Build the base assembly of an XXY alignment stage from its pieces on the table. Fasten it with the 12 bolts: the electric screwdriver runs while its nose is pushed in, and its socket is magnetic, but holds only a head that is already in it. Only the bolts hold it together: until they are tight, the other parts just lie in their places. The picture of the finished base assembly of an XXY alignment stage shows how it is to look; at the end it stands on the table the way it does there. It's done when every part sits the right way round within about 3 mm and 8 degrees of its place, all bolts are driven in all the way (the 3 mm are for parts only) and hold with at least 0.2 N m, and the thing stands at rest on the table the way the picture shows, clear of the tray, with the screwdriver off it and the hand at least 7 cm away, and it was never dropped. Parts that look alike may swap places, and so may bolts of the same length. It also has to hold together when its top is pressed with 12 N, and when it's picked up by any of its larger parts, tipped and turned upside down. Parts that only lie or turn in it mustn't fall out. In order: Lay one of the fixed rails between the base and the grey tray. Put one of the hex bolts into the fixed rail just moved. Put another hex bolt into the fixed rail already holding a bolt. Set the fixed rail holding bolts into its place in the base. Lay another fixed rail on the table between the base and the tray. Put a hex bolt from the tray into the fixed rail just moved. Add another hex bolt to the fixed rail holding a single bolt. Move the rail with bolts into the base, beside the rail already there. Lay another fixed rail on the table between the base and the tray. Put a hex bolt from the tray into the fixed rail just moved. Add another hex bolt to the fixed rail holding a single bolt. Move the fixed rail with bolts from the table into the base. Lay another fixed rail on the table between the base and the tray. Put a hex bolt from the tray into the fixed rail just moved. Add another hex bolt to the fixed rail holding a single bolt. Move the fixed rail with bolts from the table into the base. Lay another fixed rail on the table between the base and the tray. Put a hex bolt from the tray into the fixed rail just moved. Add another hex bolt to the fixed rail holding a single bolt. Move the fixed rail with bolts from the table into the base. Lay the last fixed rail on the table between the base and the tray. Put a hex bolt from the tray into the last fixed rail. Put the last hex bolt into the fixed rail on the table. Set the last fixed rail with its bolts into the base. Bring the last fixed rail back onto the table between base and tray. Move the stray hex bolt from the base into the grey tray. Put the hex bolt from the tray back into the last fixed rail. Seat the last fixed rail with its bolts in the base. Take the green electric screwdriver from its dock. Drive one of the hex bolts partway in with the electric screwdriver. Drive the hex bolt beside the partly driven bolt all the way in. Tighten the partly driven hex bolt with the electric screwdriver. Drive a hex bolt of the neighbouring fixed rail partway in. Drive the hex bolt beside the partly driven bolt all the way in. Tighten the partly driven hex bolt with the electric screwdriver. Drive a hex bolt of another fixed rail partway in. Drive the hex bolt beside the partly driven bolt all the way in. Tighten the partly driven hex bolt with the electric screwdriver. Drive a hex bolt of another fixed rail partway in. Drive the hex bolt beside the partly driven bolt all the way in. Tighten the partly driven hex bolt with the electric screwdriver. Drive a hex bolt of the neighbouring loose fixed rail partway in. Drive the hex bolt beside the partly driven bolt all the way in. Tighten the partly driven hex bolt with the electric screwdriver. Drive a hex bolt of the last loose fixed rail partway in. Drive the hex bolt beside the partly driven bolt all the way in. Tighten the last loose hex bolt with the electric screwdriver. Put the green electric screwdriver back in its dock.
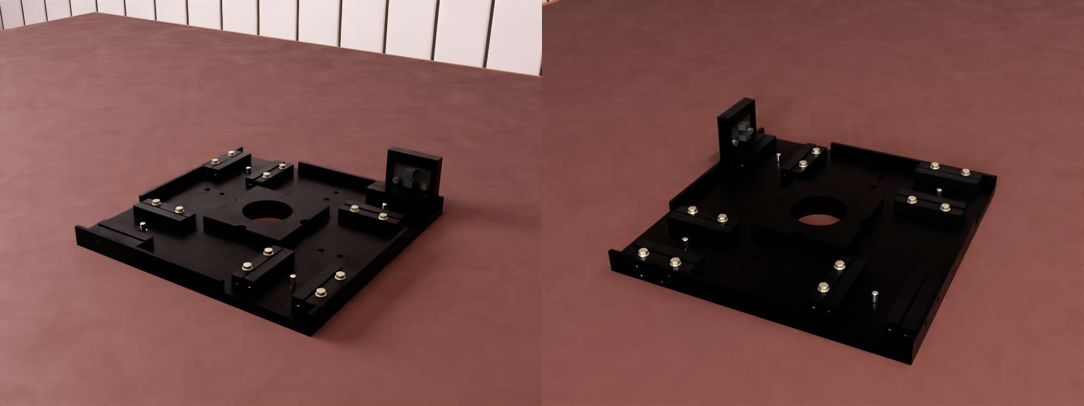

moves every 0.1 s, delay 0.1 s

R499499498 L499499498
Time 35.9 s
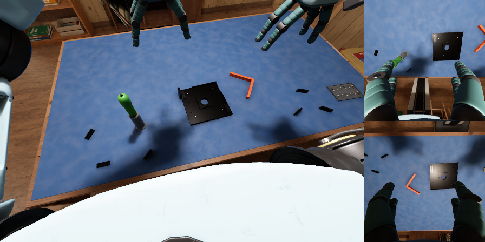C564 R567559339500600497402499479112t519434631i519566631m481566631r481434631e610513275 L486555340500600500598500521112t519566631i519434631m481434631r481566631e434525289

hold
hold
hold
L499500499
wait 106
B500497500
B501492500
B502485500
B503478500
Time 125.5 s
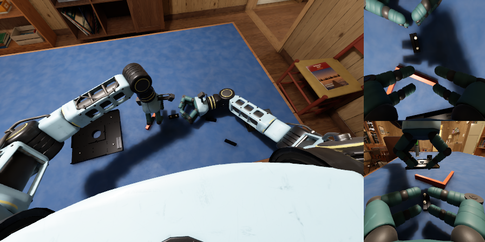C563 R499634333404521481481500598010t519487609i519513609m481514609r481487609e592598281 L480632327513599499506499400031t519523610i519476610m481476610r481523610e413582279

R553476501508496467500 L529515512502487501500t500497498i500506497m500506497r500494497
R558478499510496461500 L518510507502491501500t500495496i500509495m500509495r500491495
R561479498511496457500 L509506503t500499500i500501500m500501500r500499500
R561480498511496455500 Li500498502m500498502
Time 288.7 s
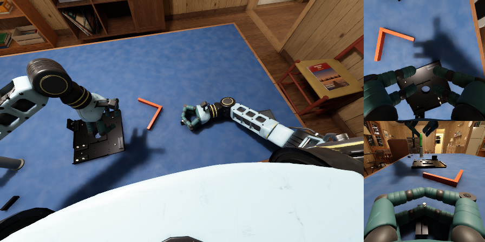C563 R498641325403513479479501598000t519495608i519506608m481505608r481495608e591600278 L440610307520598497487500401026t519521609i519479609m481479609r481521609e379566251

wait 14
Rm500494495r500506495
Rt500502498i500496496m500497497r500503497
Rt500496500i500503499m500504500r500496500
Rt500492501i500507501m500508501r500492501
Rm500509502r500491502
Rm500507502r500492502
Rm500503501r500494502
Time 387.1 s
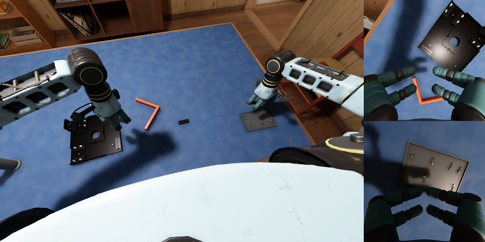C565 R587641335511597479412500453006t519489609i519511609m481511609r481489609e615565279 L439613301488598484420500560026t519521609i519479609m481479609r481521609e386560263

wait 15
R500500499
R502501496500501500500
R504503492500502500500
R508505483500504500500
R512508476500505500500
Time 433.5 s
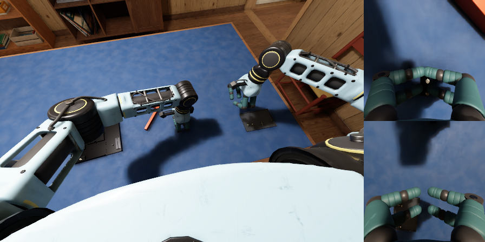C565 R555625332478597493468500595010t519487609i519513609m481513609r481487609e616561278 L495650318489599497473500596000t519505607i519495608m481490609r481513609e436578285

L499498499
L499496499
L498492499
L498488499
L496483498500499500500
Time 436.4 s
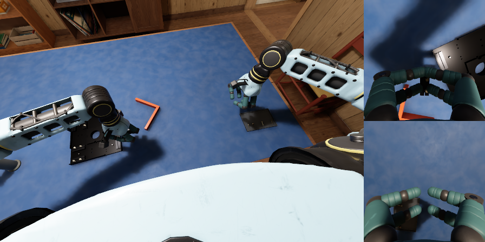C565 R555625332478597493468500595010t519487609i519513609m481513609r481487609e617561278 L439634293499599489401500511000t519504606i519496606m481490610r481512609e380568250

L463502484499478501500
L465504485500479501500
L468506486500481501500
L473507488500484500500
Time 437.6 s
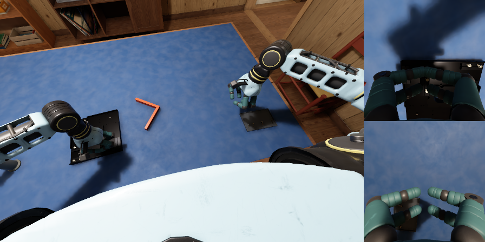C565 R555625332478597493468500595010t519487609i519513609m481513609r481487609e617561278 L421638286503599489404500472000t519504606i519496606m481490610r481512609e374563234

hold
hold
hold
hold
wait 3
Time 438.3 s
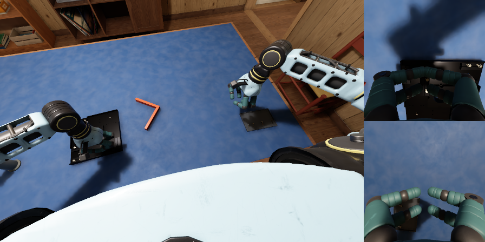C565 R555625332478597493468500595010t519487609i519513609m481513609r481487609e617561278 L421638286503599489404500472000t519504606i519496606m481490610r481512609e374563234

hold
hold
L500501499t500497498i500505496m500511491r500490493
L500503498t500498499i500504497m500510493r500491494
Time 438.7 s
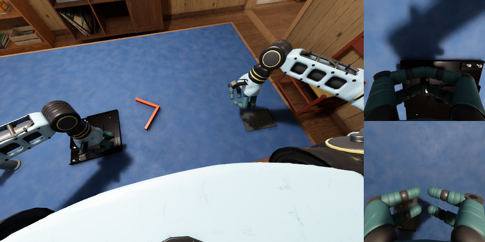C565 R555625332478597493468500595010t519487609i519513609m481513609r481487609e617561278 L421638286503599489404500472000t519504606i519496606m481490610r481512609e374563234

L500506498i500503498m500509494r500492495
L500509499t500499500i500502499m500508495r500493496
L500512499m500507495r500494496
L501514499t500499500i500502499r500494497
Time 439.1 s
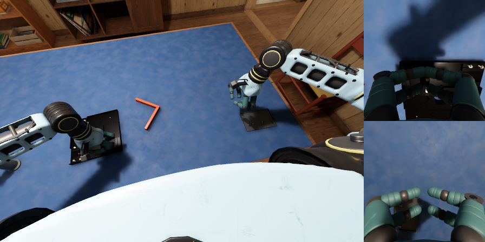C565 R555625332478597493468500595010t519487609i519513609m481513609r481487609e617561278 L421640285503599489404500472000t519505607i519496607m481490610r481512609e374564234

L501514499i500501499
L501512499m500506496r500495497
L500509500
L500506499
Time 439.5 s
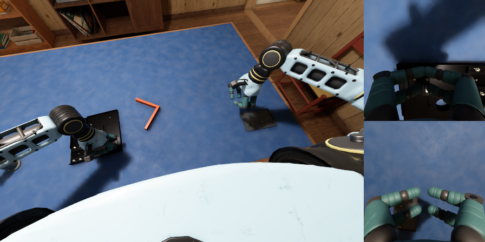C565 R555625332478597493468500595010t519487609i519513609m481513609r481487609e617561278 L421645285503599489404500472000t519505608i519495608m481490610r481512610e375565235

L500504499
L500504499
L500504499t500499500
L500504499i500503499
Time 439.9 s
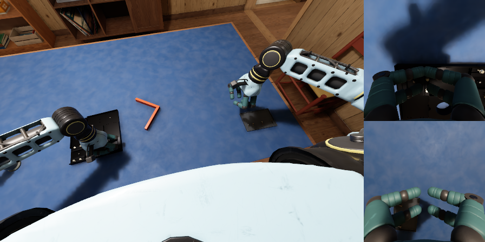C565 R555625332478597493468500595010t519487609i519513609m481513609r481487609e617561278 L421646285503599489404500472000t519505608i519495608m481493608r481510608e375566235

L500504499i500503499m500502499r500498499
Lt500498499
L500502499r500498500
Lm500502499
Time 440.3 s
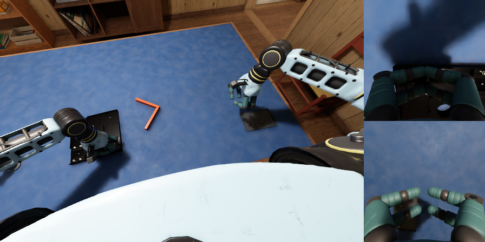C565 R555625332478597493468500595010t519487609i519513609m481513609r481487609e617561278 L421647285503599489404500472000t519505608i519495608m481495607r481508607e375566235

hold
Li500503498r500498499
hold
Lt500498499
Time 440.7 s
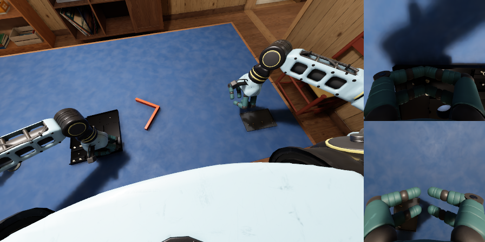C565 R555625332478597493468500595010t519487609i519513609m481513609r481487609e617561278 L421648285503599489404500472000t519504608i519495608m481496607r481507607e375566235

hold
hold
L500498499m500501500
L500497499
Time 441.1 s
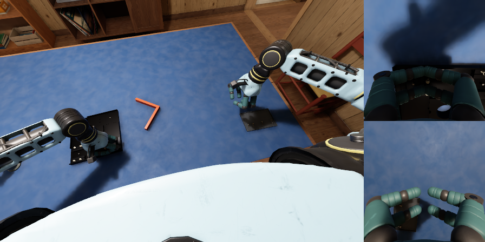C565 R555625332478597493468500595010t519487609i519513609m481513609r481487609e617561278 L421648285503599489404500472000t519504608i519495608m481496607r481507607e375566235

L500495499
L500492499t500499499i500502499m500499500r500499500
L500487499t500506500i500495500m500494501r500505501
L500481500t500512501i500487501m500486502r500512502
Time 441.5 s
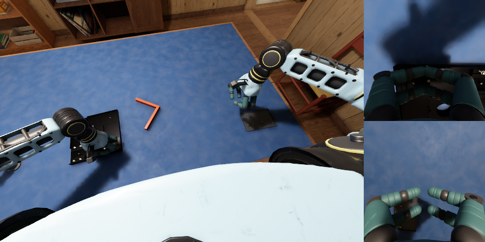C565 R555625332478597493468500595010t519487609i519513609m481513609r481487609e617561278 L421646285503599489404500472000t519504608i519495608m481495607r481507607e375566235

L500476500t500513501i500484501m500484502r500514502
L500476500t500512501m500488501
L500480500t500507500
L500485500
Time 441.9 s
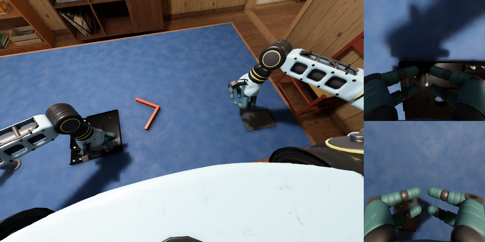C565 R555625332478597493468500595010t519487609i519513609m481513609r481487609e617561278 L421639285503599489404500472023t519519609i519480609m481481609r481520609e374563234

hold
hold
hold
hold
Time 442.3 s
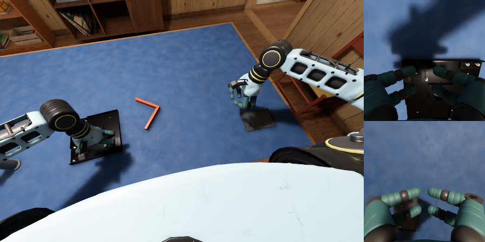C565 R555625332478597493468500595010t519487609i519513609m481513609r481487609e617561278 L421636286503599489404500472027t519521609i519479609m481479609r481521609e374563233

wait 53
L500499499
L500495499
L500488499
L500477499
L500466499e498487498
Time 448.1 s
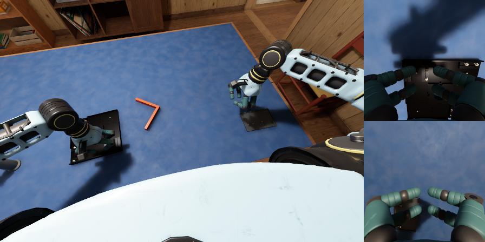C565 R555625332478597493468500595010t519487609i519513609m481513609r481487609e617561278 L421635286503599489404500472027t519521609i519479609m481479609r481521609e374562233

L500456499
L500449499
L500446499
L500444499
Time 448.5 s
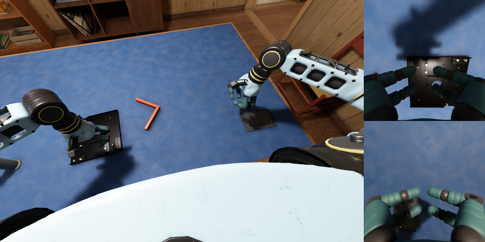C565 R555625332478597493468500595010t519487609i519513609m481513609r481487609e617561278 L421624286503599489404500472027t519521609i519479609m481479609r481521609e373558232

L499443499
L500442499
L500442499
L500443500
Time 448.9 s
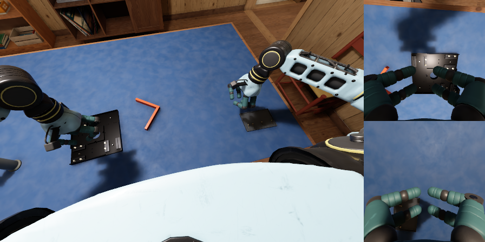C565 R555625332478597493468500595010t519487609i519513609m481513609r481487609e617561278 L421604286503599490404500472027t519521609i519479609m481479609r481521609e372553231

L500443500
L500444500
L500448499e502487513
L500455499
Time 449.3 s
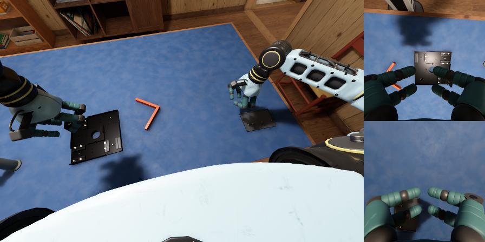C565 R555625332478597493468500595010t519487609i519513609m481513609r481487609e617561278 L421587286503599490404500472027t519521609i519479609m481479609r481521609e373550234

L500465498
L500476498
hold
L501493499
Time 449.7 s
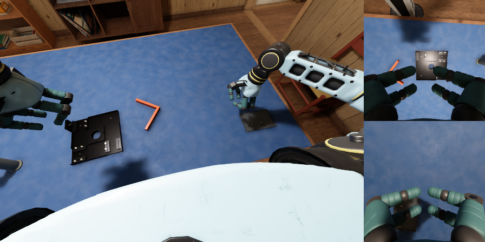C564 R556630337478597493468500595010t519487609i519513609m481513609r481487609e618566283 L422582290503599489404500472027t519521609i519479609m481479609r481521609e374553241

hold
hold
hold
hold
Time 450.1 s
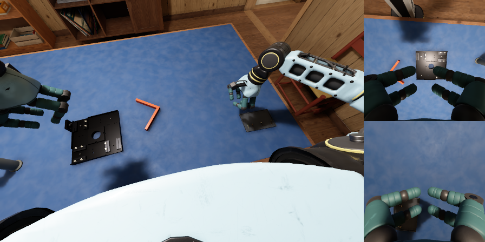C564 R556630337478597493468500595010t519487609i519513609m481513609r481487609e618566283 L422581290503599489404500472027t519521609i519479609m481479609r481521609e374553241

hold
B499503500
B498510500
B497518500
B496526500
R497498498 B494534501
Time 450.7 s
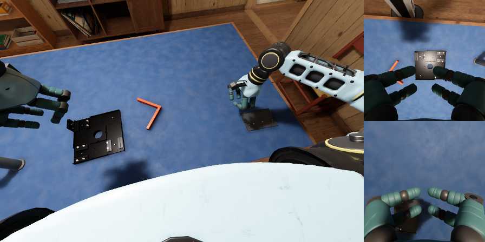C564 R549625333478597493469500595010t519487609i519513609m481513609r481487609e609560277 L415575287503599489404500473027t519521609i519479609m481479609r481521609e365547238

B492542501
L498500498 B491548500
B491553500
B490558501
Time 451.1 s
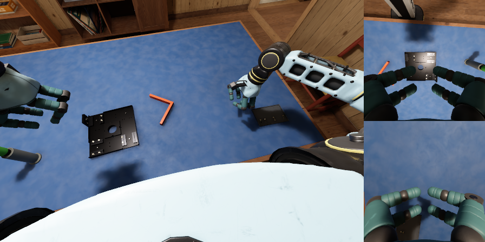C564 R550625334478597493468500595010t519487609i519513609m481513609r481487609e610561279 L417576287503599489404500472027t519521609i519479609m481479609r481521609e366548236

B488563501
B487566500
B487569500
B488571501
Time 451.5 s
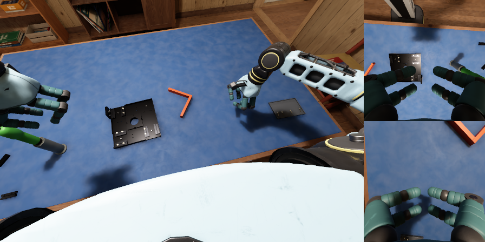C564 R548625329478597493469500595010t519487609i519513609m481513609r481487609e606560273 L413575284503599489404500473027t519521609i519479609m481479609r481521609e362547234

B487572501
B487572501
B487571501
B488569501
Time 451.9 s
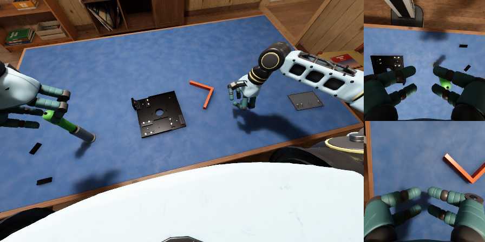C564 R551624333478597493468500595010t519487609i519513609m481513609r481487609e613559279 L417574286503599489404500472027t519521609i519479609m481479609r481521609e370546237

B488566500
B489563500
B489559501
B490553501
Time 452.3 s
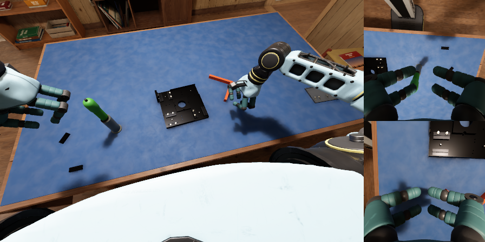C564 R552625332478597493469500595010t519487609i519513609m481513609r481487609e611560276 L417576285503599489404500473027t519521609i519479609m481479609r481521609e367547236

B491547500
B493540500
B494534500
B495526500
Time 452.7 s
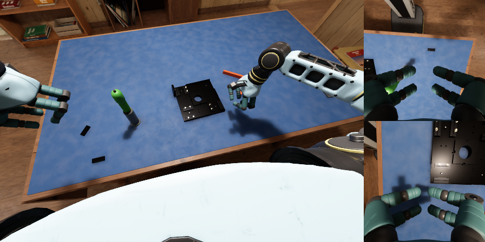C563 R553625335478597493468500595010t519487609i519513609m481513609r481487609e614561280 L419576288503599489404500472027t519521609i519479609m481479609r481521609e370548239

B497518500
B498510501
hold
hold
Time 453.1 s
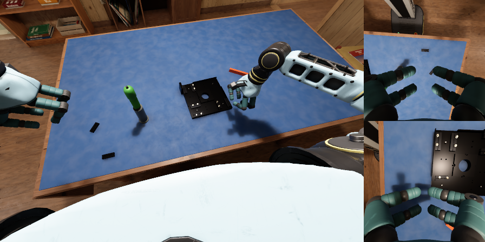C564 R555627337478597493468500595010t519487609i519513609m481513609r481487609e618562283 L421578291503599489404500472027t519521609i519479609m481479609r481521609e374549242

hold
hold
hold
hold
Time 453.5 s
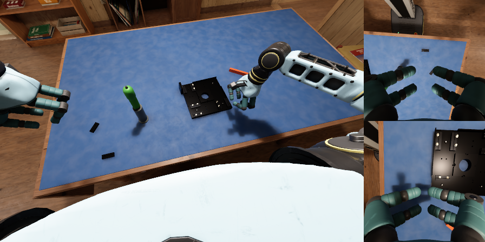C564 R555627337478597493468500595010t519487609i519513609m481513609r481487609e617562283 L421577291503599489404500472027t519521609i519479609m481479609r481521609e373549242

hold
hold
hold
hold
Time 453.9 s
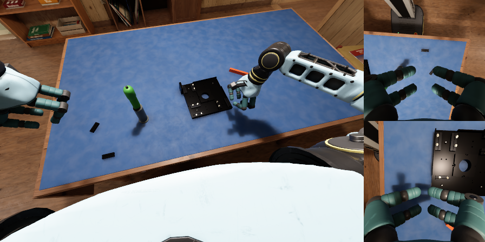C564 R555627337478597493468500595010t519487609i519513609m481513609r481487609e617562283 L421577291503599489404500472027t519521609i519479609m481479609r481521609e373549242

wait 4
L500501499500499500500
L499506499500496500500
L499513499500491500500
L498526500500482500500
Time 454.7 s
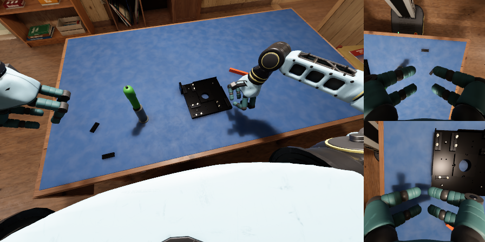C564 R555627337478597493468500595010t519487609i519513609m481513609r481487609e617562283 L421578291503599489405500470027t519521609i519479609m481479609r481521609e373550241

L497538501500474500500
L496552501500465500500
L495560500501459500500
L494566497501455500500
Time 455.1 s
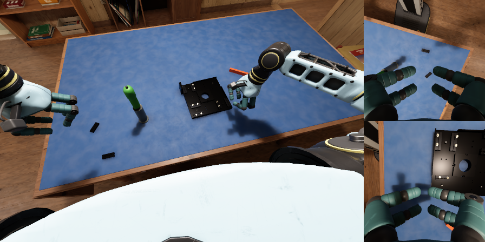C564 R555627337478597493468500595010t519487609i519513609m481513609r481487609e617562283 L420590292506599490417499445027t519521609i519479609m481479609r481521609e372552236

L494569495501453500500
L494570493501453500500
L495570492501453500500
L497569488501453500500
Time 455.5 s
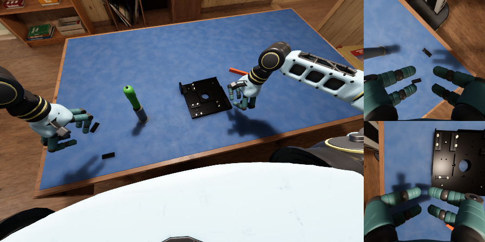C564 R555627337478597493468500595010t519487609i519513609m481513609r481487609e617562283 L419609291510599493447499415027t519521609i519479609m481479609r481521609e372554230

L498567485501454500500
L499562483501458500500
L500554484501463500500
L500541487501471500500
